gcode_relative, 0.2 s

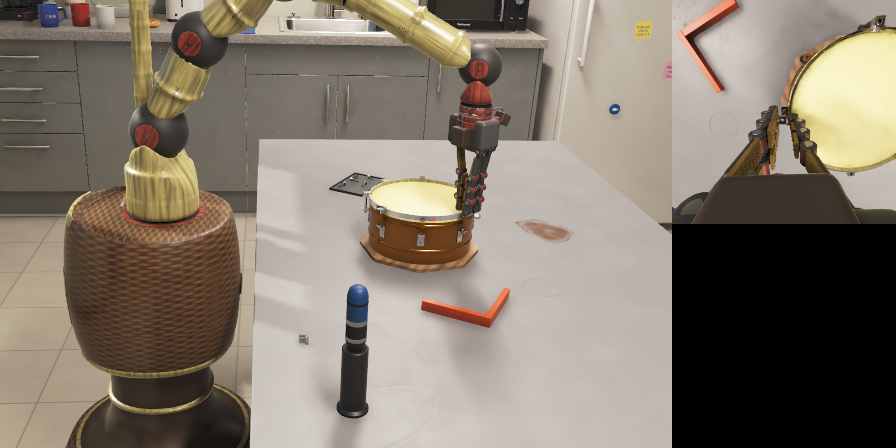R 667 -211 144, 0 0 -100, -56 83 0, 15. Base. Camera 264 -1623 694, 9 92 -39, 100 -8 3

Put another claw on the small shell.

G91 G1 X-0.4 Y-0.3 Z-4.1 A0.0 B0.0 C0.0 S0.3
